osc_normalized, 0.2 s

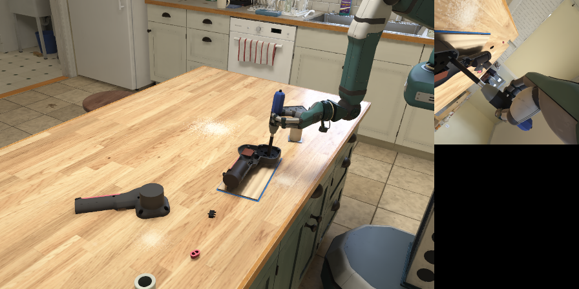R 467 413 191, 98 20 1, -20 98 -2, 26, tips 16 29 124, 24 70 125, 7 70 125. Base. Camera 85 1429 653, 44 -76 -47, -85 -52 4

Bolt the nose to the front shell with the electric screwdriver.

[0.015, 0.012, -0.027, 0.000, 0.000, 0.000, 0.76, 0.000, 0.000, 0.000, 0.000, 0.000, 0.000, 0.000, 0.000, 0.000, 0.000, 0.000, 0.000]
